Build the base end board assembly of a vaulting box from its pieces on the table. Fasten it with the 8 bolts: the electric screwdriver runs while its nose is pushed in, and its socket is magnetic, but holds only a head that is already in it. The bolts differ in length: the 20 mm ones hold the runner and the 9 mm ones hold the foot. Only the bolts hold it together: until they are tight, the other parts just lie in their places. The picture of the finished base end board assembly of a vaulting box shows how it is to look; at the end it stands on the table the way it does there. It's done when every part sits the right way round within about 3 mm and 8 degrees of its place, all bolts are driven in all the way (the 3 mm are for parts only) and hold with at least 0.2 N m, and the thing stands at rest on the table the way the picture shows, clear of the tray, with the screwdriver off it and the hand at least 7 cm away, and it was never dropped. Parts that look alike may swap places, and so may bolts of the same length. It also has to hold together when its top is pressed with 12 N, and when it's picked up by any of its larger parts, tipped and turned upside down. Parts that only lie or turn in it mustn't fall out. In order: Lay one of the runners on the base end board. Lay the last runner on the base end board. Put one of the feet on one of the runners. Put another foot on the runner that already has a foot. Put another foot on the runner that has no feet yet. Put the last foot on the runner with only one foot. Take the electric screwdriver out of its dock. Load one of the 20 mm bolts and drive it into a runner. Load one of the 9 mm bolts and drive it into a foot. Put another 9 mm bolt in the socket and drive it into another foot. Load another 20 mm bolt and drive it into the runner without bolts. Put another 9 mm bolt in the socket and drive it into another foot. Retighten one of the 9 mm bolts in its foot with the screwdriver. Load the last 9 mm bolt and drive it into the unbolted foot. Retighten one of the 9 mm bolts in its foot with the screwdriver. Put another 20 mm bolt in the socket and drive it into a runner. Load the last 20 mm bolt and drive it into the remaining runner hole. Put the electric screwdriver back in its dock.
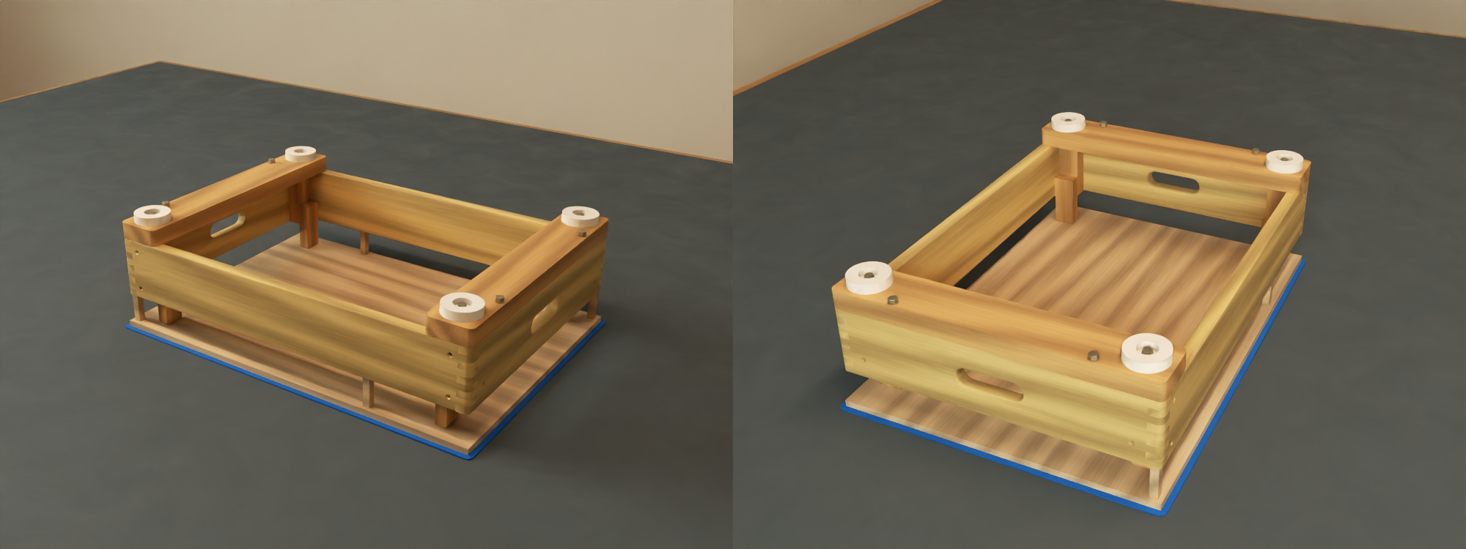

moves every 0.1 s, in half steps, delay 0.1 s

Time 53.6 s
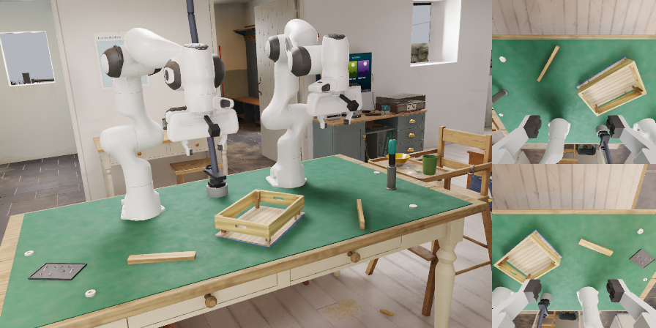C516 R468564531501600500408500460080e399499629 L573562590501600500409501460080e550496707

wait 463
R500502500500502500500 L499502502499500502500
R492514504500510500500 L492506504496500511500
R484530509500522500497 L487514508490500522496
R474552514500538500500 L475524517483500536500
R466570520500550500494 L466532524478500550492
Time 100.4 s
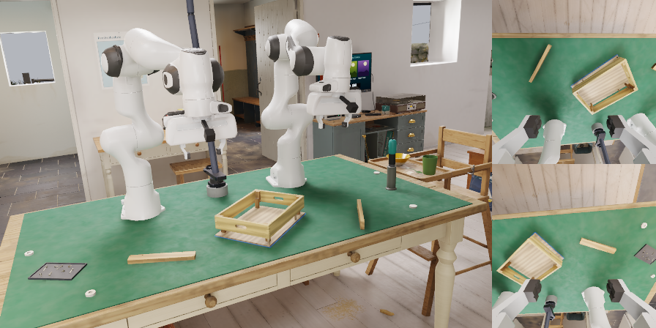C516 R465570533500600500403500475077e398499630 L570565591485599493410484460076e550495710

R459582526500560500500 L459538526475500559500
R457586527500564500500 L457542527473500565497
R453588526500566500500 L453542530470498566500
R452586523500566500495 L453542532470498568497
R455584520500566500500 L455542533470500568500
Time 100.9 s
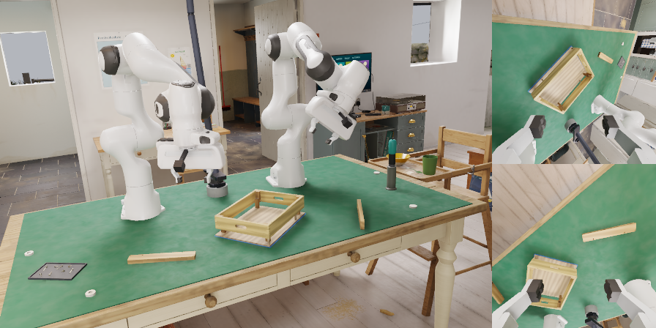C516 R453593539500600500406500534069e395497634 L558575599436571471435429472066e550494716

R457584519500564500500 L457542532472500568497
R458586523500564500500 L462536529473500565500
R455590526500566500495 L467532527474500561500
R456588529500566500500 L473528522478498551500
R455586531500564500500 L476524519483498543497
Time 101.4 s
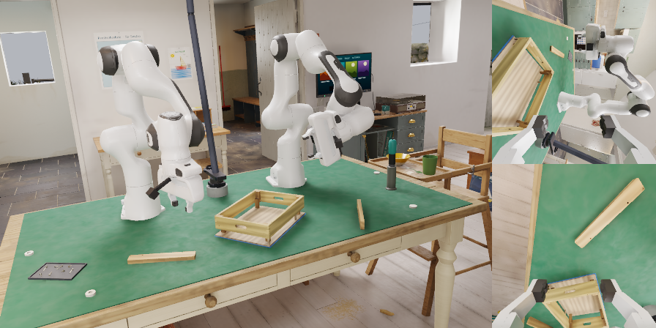C516 R441616545500600500443500582064e395498631 L549585606410519460483402493063e556496707

R455586526500564500500 L482518515487500531500
R453590524499564502496 L490516511492502523500
R459590520499556502500
R471586517500542500500
R481578510500526500500 L500500500500500500500
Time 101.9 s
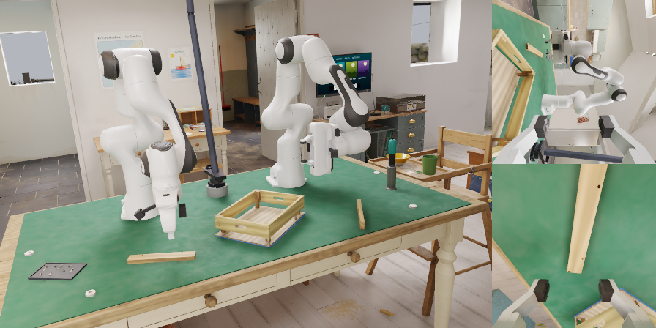C516 R431639551499600500493500600060e400503621 L546588608408501460500400500060e559498701

R494562506500512500500e534530463
R499544502500504500500
R499530502e524516485
R499516502
R501506503 L500500500
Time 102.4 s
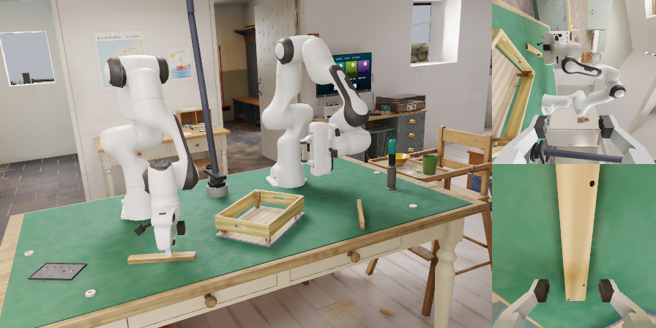C516 R430650552499600500498500600060e406508615 L546588609409501460500400499060e559498701

hold
hold
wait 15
R500504500
R502518501
R503530503e524518485
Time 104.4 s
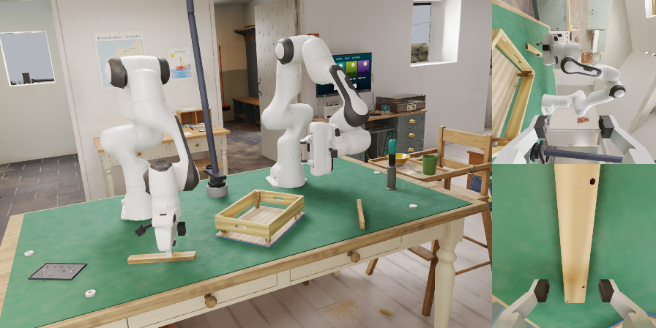C516 R430651552499600500498500600060e407509614 L546588609409501460500400499060e559498701

R501530503
R501522503
R500514500
L500500500
R500502500
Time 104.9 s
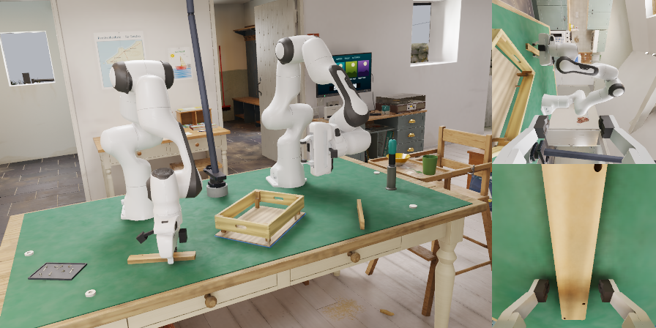C516 R430657553499600500498500600060e410512611 L546588609409501460500400499060e559498701

R500502500500500500460
R500502500500500500460
R500500500500500500460
R500500500500500500460
R500500500500500500460
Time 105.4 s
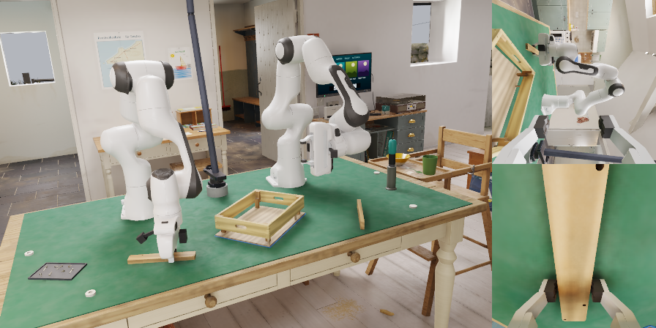C516 R430657553499600500498500600035e410512611 L546588609409501460500400499060e559498701

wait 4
R499498502
R499494502
R498488499
R498480499
R499476497
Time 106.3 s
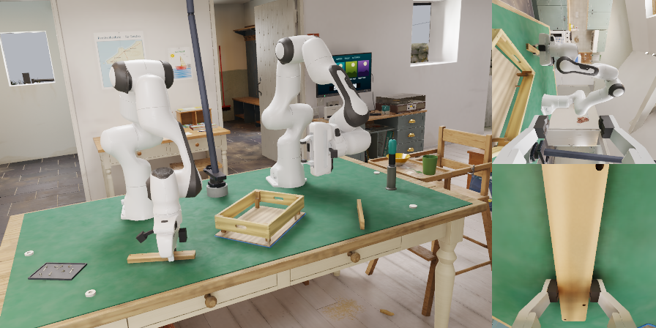C516 R430655553499600500498500600034e409511613 L546588609409501460500400499060e559498701

R501474498
R500482500
R500490500
hold
hold
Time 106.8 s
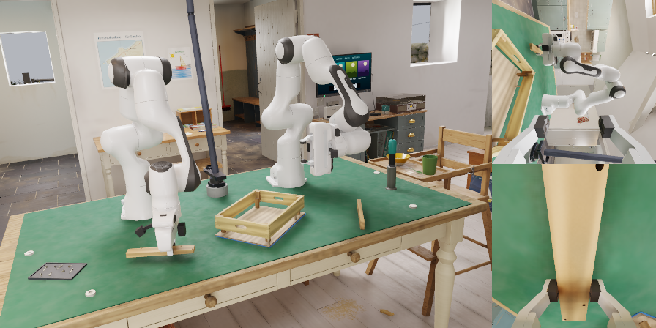C516 R430651553499600500498500600034e408509615 L546588609409501460500400499060e559498701

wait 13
R500486500 L489498496
R504468501501498498500 L472498488500500500503
R522448510504486489500 L446496479
R543438528508470477500 L423498471500500500496
R563434539510456465500 L412498467
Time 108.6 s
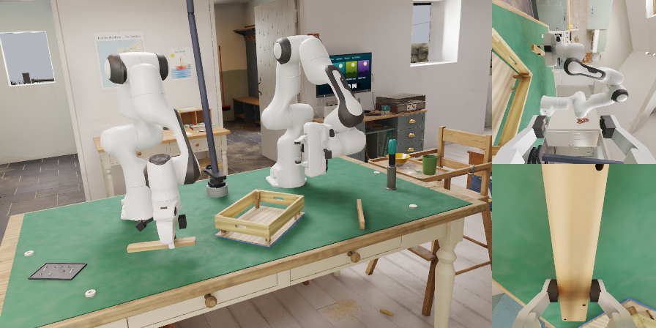C516 R434642555507600502488499599034e402503621 L536587604408500460500400500063e556498700

R574440543508448458500 L416500466
R578446549507446451500 L425500467
R583444555503444448500 L435498469
R586442558498444444500 L451498476
R588442557493444440500 L465500484
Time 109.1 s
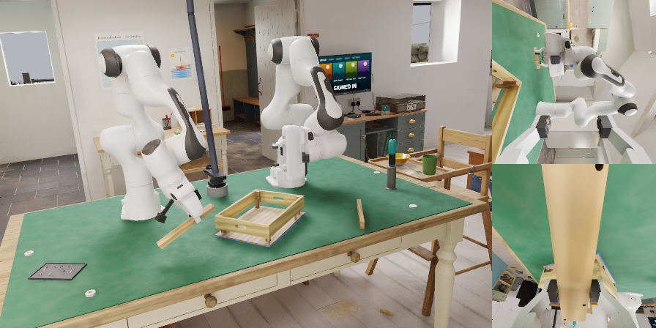C516 R455626568544588517443512581034e396498631 L517587596408501460500400500056e552499697

R585440553490448439500 L480502491
R581436554486452438500 L491500497
R581434554481456434500
R584438555477460433500
R587438554475464432500
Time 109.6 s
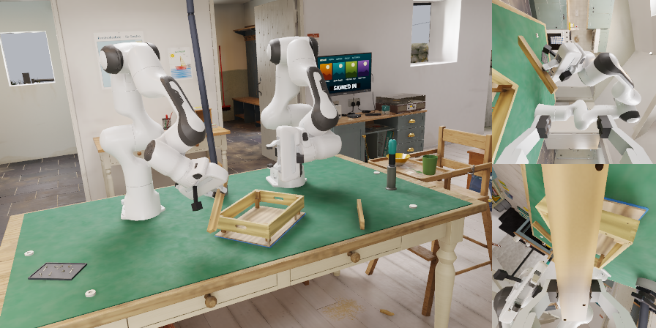C516 R477610583575558531435560546034e395496637 L515587595408501460500400499056e551499696

R585434553471470431500
R579434551470476430500
R576436550469480432500
R569442545471486437500
R559448538474492446500
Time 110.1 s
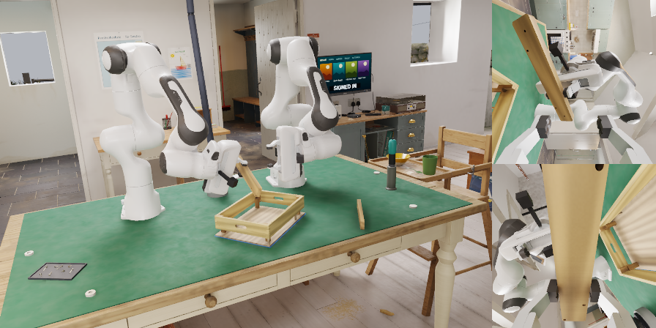C516 R497594596590517539477596512034e397497636 L515587595408501460500400499056e551499696

R545460529481496457500
R531474520487498470500
R519486513491500482500
hold
hold
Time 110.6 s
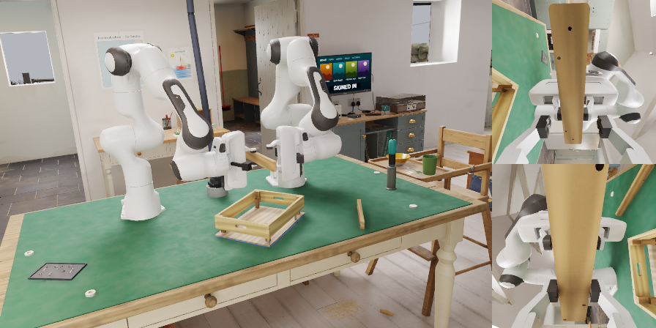C516 R504588601592500540500600500034e399498634 L515587595408501460500400499056e551499696

hold
hold
hold
hold
R502500501
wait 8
L491502495
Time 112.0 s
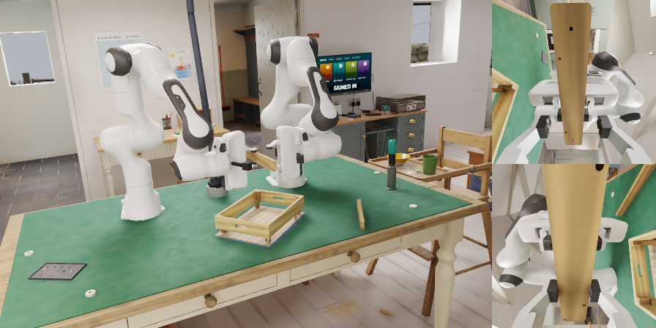C516 R504588601592500540500600500034e399498634 L515587595408501460500400499056e551499696

L479502488
L472502488
L474500489501498503500
L480500491
L483500494
